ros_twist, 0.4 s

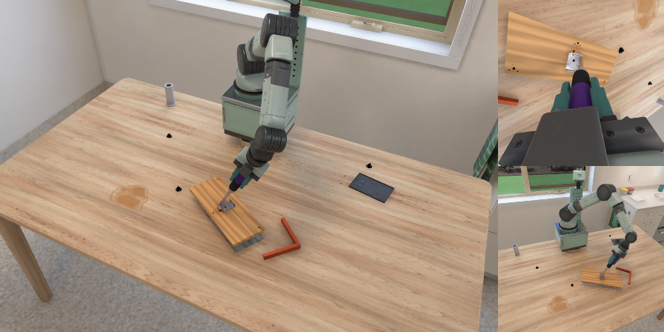R 465 141 204, 2 -45 -89, -3 -89 45, 30. Camera 1369 608 1160, -68 -32 -66, -44 90 1

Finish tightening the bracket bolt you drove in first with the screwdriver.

twist: {linear: {x: 0.000, y: 0.002, z: 0.013}, angular: {x: 0.01, y: 0.00, z: 0.00}}
gripper: {position: 0.000}
